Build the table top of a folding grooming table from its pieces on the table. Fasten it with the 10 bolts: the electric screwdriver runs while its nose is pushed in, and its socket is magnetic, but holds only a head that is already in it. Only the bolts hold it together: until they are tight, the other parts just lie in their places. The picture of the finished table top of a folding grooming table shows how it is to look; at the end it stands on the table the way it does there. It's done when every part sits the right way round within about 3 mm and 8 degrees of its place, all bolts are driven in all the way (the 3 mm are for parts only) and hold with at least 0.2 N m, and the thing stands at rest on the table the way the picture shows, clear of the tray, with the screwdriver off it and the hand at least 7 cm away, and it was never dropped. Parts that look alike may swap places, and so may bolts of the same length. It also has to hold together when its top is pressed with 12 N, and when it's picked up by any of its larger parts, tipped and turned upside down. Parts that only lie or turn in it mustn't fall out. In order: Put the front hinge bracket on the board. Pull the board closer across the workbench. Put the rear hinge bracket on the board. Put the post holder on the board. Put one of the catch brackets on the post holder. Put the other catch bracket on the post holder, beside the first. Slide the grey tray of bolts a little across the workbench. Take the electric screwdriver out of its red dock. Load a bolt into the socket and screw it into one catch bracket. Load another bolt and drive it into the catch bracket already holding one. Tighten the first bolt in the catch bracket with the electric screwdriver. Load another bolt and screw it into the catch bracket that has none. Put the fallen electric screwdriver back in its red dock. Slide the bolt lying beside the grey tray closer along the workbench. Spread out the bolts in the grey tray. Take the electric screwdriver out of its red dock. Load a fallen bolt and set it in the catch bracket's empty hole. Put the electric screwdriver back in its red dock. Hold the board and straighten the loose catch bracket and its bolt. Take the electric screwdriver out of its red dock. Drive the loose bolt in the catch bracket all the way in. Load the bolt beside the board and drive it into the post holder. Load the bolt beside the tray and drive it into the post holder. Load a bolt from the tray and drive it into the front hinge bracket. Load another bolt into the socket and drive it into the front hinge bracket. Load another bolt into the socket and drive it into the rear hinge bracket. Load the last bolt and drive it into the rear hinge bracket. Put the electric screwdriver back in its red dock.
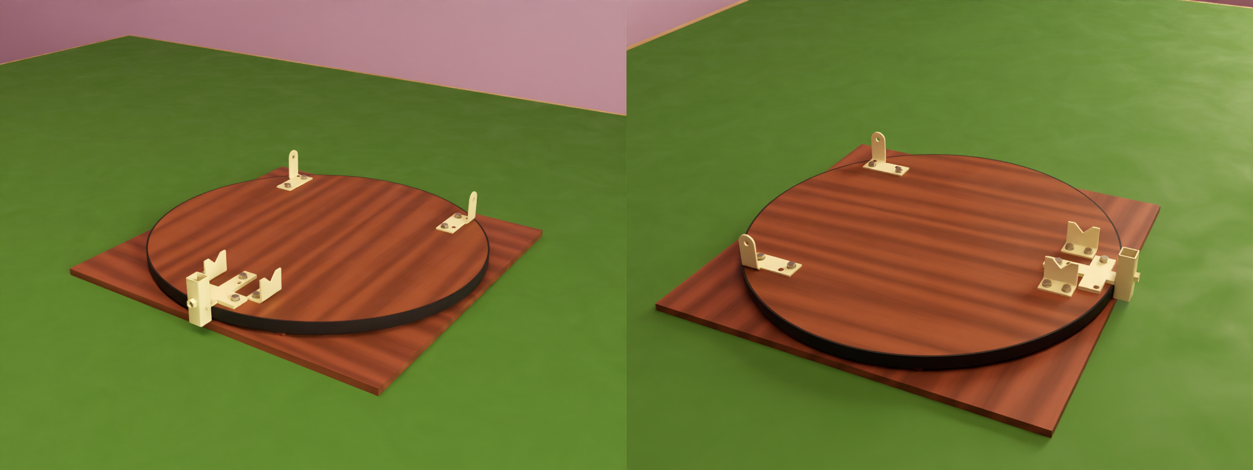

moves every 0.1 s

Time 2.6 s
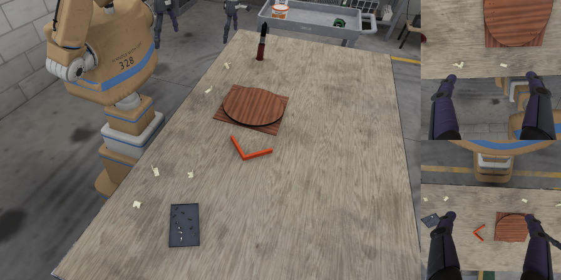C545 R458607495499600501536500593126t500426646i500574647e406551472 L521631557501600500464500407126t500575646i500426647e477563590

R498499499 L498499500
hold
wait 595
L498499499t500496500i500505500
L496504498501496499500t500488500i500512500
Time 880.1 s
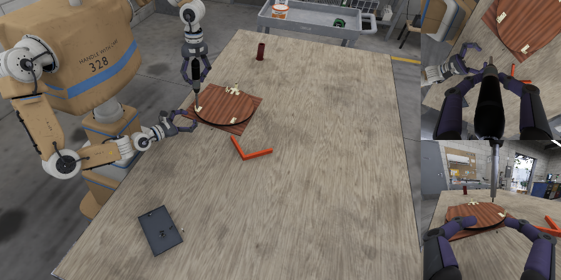C545 R479678464579499562562500421046t500468631i500531631e382658386 L484636468502600494594501535023t500520646i500480646e473556526

R494499496
R497499498t500501499
Lt500476489
hold
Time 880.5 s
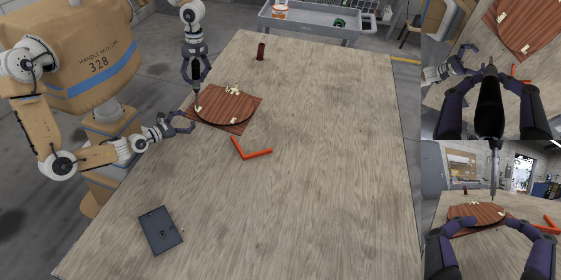C545 R477678463578498562562500422046t500469630i500531631e381658385 L484636468502600494594501535023t500519646i500480646e473556526

hold
hold
hold
hold
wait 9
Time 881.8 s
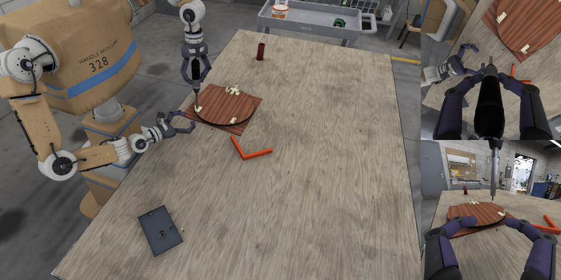C545 R477678463578498562562500422046t500469630i500531631e381658385 L484636468502600494594501535023t500519646i500480646e473556526

hold
hold
hold
hold
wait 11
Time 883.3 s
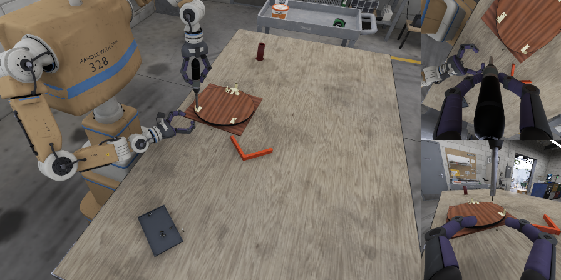C545 R477678463578498562562500422046t500469630i500531631e381658385 L484636468502600494594501535023t500519646i500480646e473556526

hold
hold
hold
hold
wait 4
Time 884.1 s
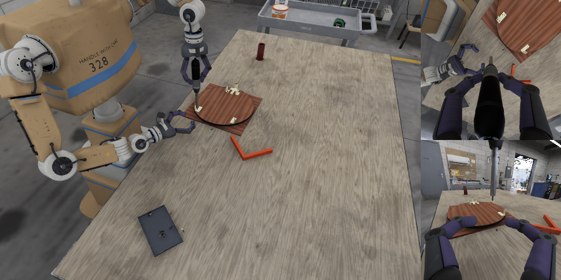C545 R477678463578498562562500422046t500469630i500531631e381658385 L484636468502600494594501535023t500519646i500480646e473556526

hold
hold
hold
hold
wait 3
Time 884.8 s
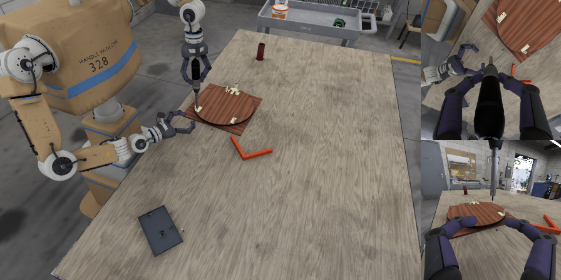C545 R477678463578498562562500422046t500469630i500531631e381658385 L484636468502600494594501535023t500519646i500480646e473556526

hold
hold
hold
hold
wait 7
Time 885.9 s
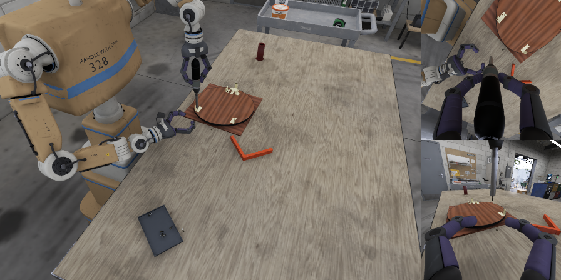C545 R477678463578498562562500422046t500469630i500531631e381658385 L484636468502600494594501535023t500519646i500480646e473556526

hold
hold
hold
hold
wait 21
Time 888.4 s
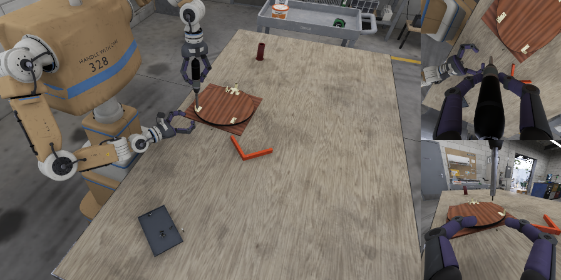C545 R477678463578498562562500422046t500469630i500531631e381658385 L484636468502600494594501535023t500519646i500480646e473556526

hold
hold
hold
hold
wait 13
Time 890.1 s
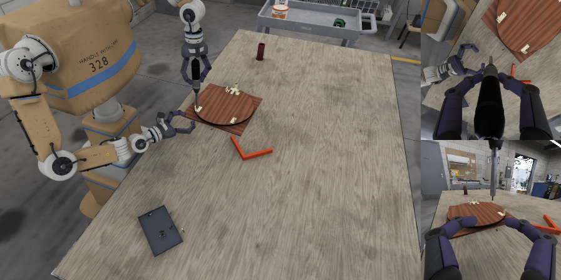C545 R477678463578498562562500422046t500469630i500531631e381658385 L484636468502600494594501535023t500519646i500480646e473556526

hold
hold
hold
hold
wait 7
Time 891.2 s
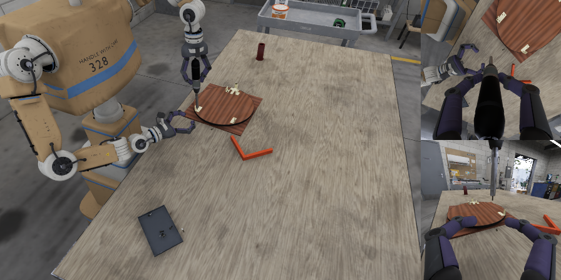C545 R477678463578498562562500422046t500469630i500531631e381658385 L484636468502600494594501535023t500519646i500480646e473556526

hold
hold
hold
hold
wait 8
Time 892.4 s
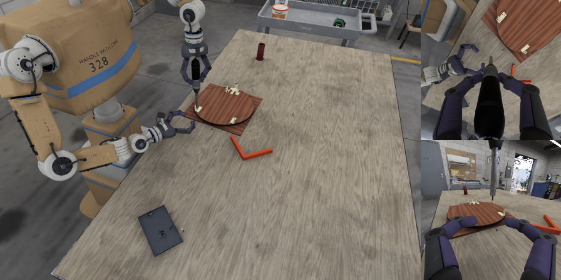C545 R477678463578498562562500422046t500469630i500531631e381658385 L484636468502600494594501535023t500519646i500480646e473556526

hold
hold
hold
hold
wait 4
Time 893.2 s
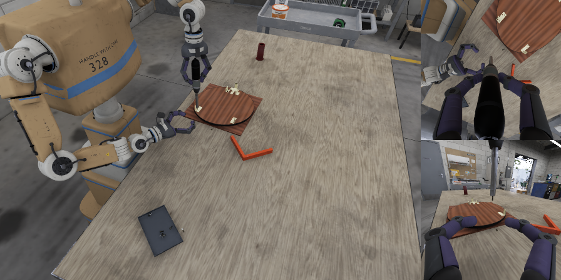C545 R477678463578498562562500422046t500469630i500531631e381658385 L484636468502600494594501535023t500519646i500480646e473556526

hold
hold
hold
hold
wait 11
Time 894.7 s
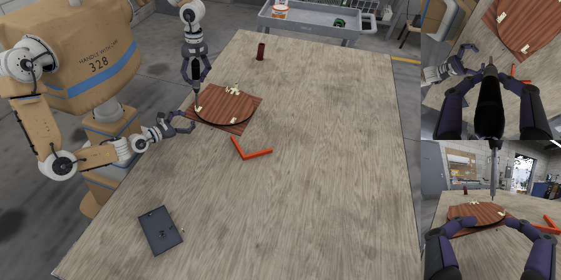C545 R477678463578498562562500422046t500469630i500531631e381658385 L484636468502600494594501535023t500519646i500480646e473556526

hold
hold
hold
hold
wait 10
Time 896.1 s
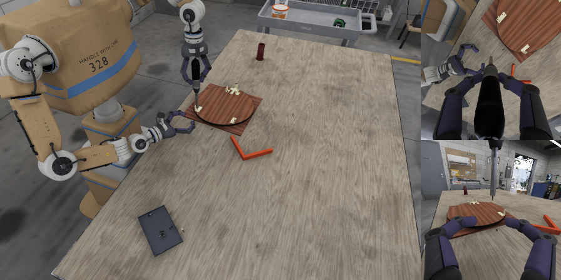C545 R477678463578498562562500422046t500469630i500531631e381658385 L484636468502600494594501535023t500519646i500480646e473556526

hold
hold
hold
hold
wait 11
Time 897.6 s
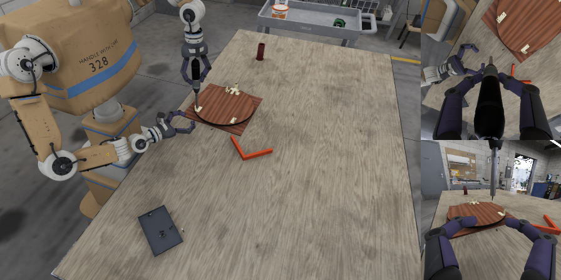C545 R477678463578498562562500422046t500469630i500531631e381658385 L484636468502600494594501535023t500519646i500480646e473556526

hold
hold
hold
hold
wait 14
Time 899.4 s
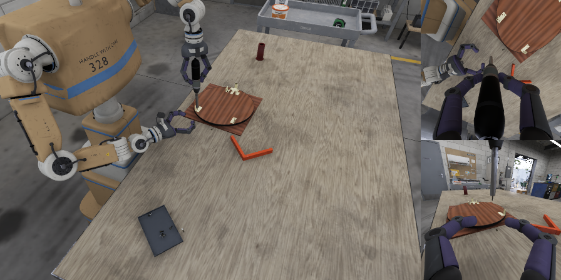C545 R477678463578498562562500422046t500469630i500531631e381658385 L484636468502600494594501535023t500519646i500480646e473556526

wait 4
R499499500499500500500t500504500i500494500 L500498502
R499500494494497498500t500510500i500488500 L507499504500501499500
R498501486488494495500t500514500i500488500 L516501508500502499500
R498502477480490491500t500511500i500488500 L528503513500504500500
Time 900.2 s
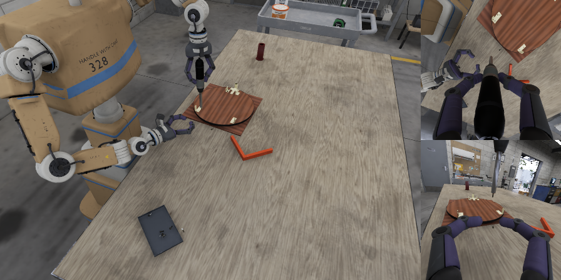C545 R477679458575503567566486426024t500480630i500521631e382655381 L490637470502600494594500533023t500519646i500480646e473557527

R497504470473486488500t500507500i500495500e515468464 L537503518500505500500
R496505465469483486500t500505500i500495500 L541504520500505499500
R495505460467481484500t500494499i500498499 L541504519500505499500
R495505458466479484500t500497498i500493497 L535503517500504499500
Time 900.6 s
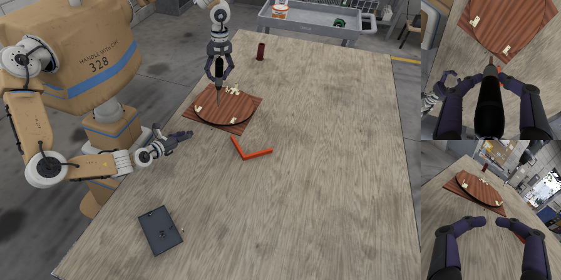C545 R475682442559522578572442462017t500482630i500515630e388641366 L508639479501600494597500526023t500519646i500480646e476559529

R496505457465478484500t500502497i500488495 L526501513500503499500
R496505458467477484500t500508496i500486493 L514500508
R496504459468476484500t500508497i500489495 L505499504500501499500
R496504458468475485500t500506499i500494498e523459493 L501498502
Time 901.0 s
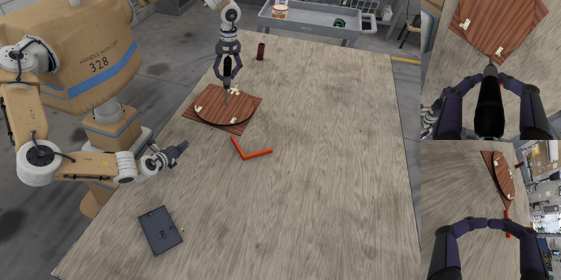C545 R474685424541548578557420519000t500488626i500502624e394624358 L514640481502600494597500523023t500519646i500480646e477561529

R496504458468474486500t500499504i500510506
R497504457468472487500t500499503
R497505458469472488500t500498503 L498498502
R496505456470471489500
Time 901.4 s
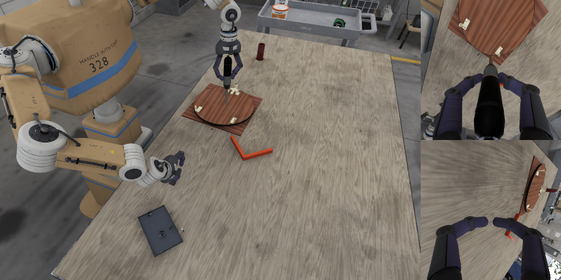C545 R473688404525574563522432570008t500487630i500511630e402608358 L514640481502600494597499523023t500519646i500480646e477561529

R495505453469470491500
R495506452470469494500
R495507452471469496500e525483518
R494507450472469498500e523494519 Le499500497
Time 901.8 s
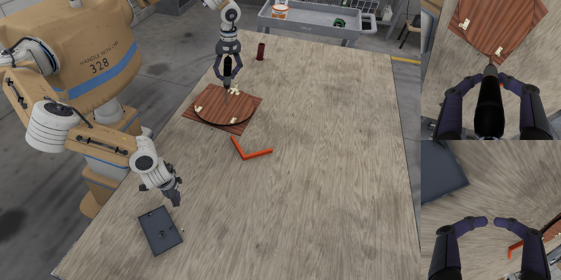C545 R471692385512591539483463591009t500487630i500512630e411597363 L514640481502600494597499523023t500519646i500480646e476561529

R493508450474471500500e520502519
R493507454477474502500e520506520
R493509459480477503500e518512519
R495505470485483503500
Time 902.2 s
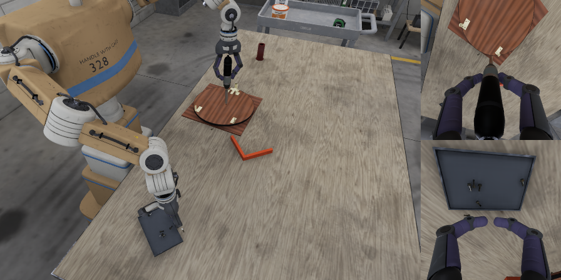C545 R468696364502599510448493585009t500487630i500512630e418599369 L514640481502600494597499523023t500519646i500480646e476560529

R496504479489488503500e512511515
R498501489494493502500
R498499498
hold
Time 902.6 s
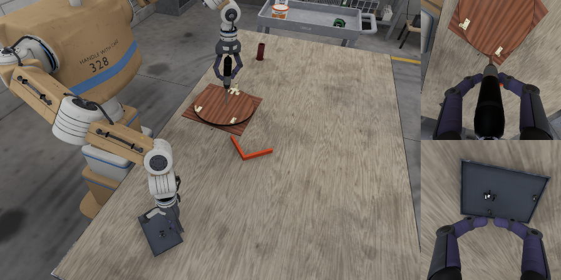C545 R468698357499600501439499579009t500487630i500512630e420601372 L514640481502600494597499523023t500519646i500480646e476560529

hold
hold
hold
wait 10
R498502501499501500500
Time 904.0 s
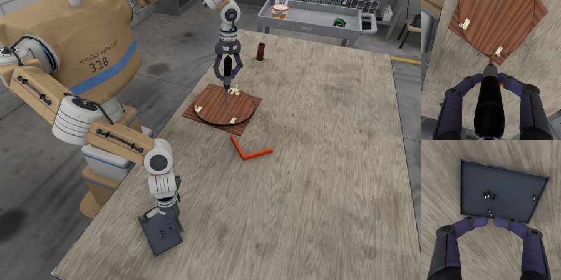C545 R468698357499600500439499579009t500487630i500512630e420601372 L514640481502600494597499523023t500519646i500480646e476560529

R497507501499501499500
R497509501
R498507501
R499505502
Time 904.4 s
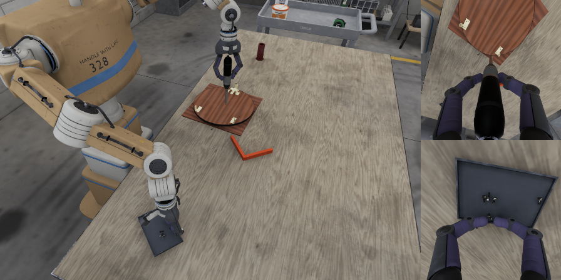C545 R468701357499600500439500579009t500487630i500512630e420604372 L514640481502600494597499523023t500519646i500480646e476560529

R499505502e505513508
R499502501
hold
hold
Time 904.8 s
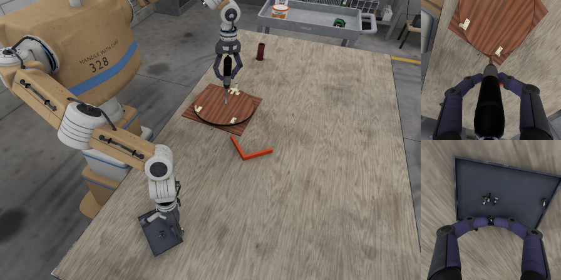C545 R468703357500600500439500580008t500487630i500512630e421606373 L514640481502600494597499523023t500519646i500480646e476560529

Rt500504500i500497500
Rt500505500i500495500
hold
Rt500504500i500495500
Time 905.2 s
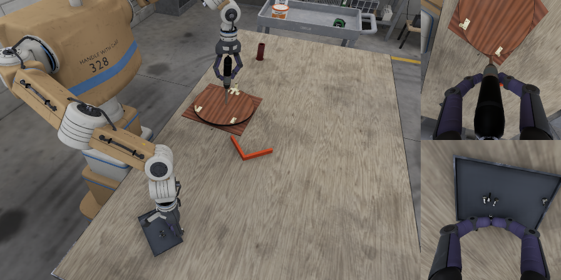C545 R468703357500600500439500580000t500492630i500508630e421606373 L514640481502600494597499523023t500519646i500480646e476560529

Rt500503500i500496500
Rt500499500i500499500
Rt500502498i500495497
Rt500505496i500490494
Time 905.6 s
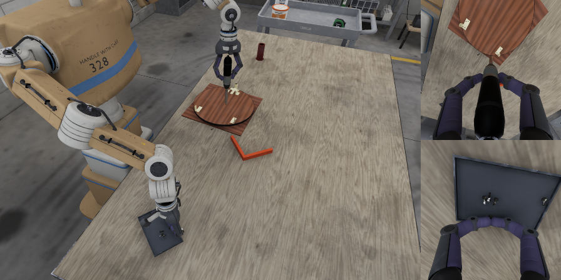C545 R468703357500600500439500579000t500492629i500507630e421606373 L514640481502600494597499523023t500519646i500480646e476560529

hold
Rt500506496i500489493
Rt500507496
Ri500488492
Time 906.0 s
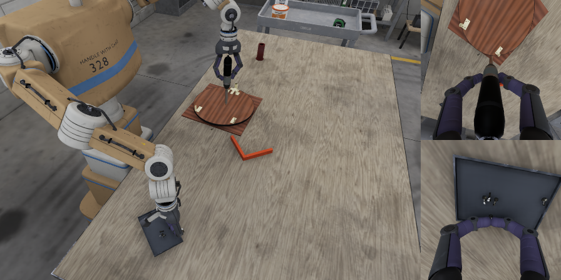C545 R468703357500600500439500579000t500493629i500506630e421606373 L514640481502600494597499523023t500519646i500480646e476560529

hold
hold
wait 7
Rt500507495
hold
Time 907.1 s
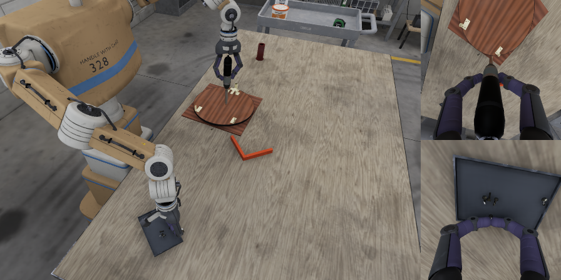C545 R468703357499600500439500579000t500493629i500506630e421606373 L514640481502600494597499523023t500519646i500480646e476560529

Ri500488493
hold
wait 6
L496498500
R497496502 L490497497499499500500
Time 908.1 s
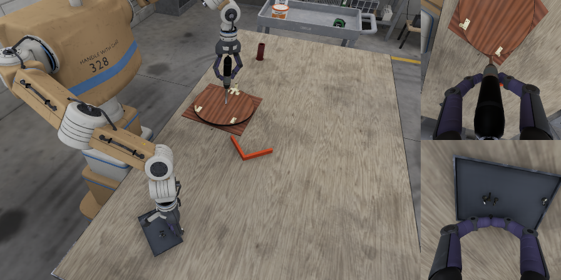C545 R468703357499600500439500579000t500493629i500506630e421606373 L514640481502600494597499523023t500519646i500480646e476560529

R497493503500501500500 L481496493499498500500
R498488504500502499500 L469495489500496500500
R498484506501504498500 L460494485500495500500
R498482511503509497500 L457493483500495501500
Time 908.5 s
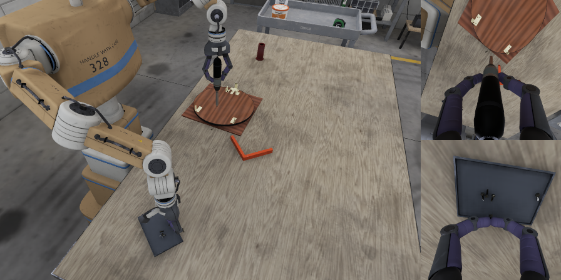C545 R468700358501600500441501581000t500493629i500506630e418603370 L504639477503600494596499528023t500519646i500480646e476558530

R498482517505514496500 L458493484500495501500
R501485523508519494500 L464494486500496501500
R502488528510523493500 L473495489500497501500e493496489
R502491531512525493500t500505497i500492495 L483496493
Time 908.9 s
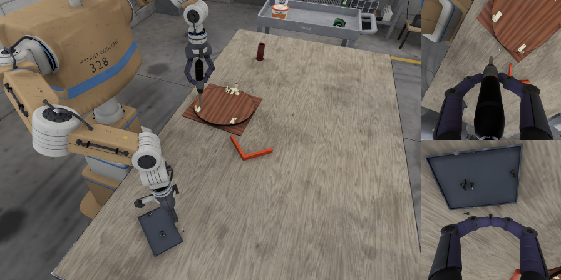C545 R469693367511599509466495594000t500493629i500506630e410601362 L487637468503600494594499534023t500519646i500480646e473556526

R502493532513525493500t500503499i500496498 L492497498
R503494533514525494500 L497498501
R503493534515526494500
R502493533516525495500
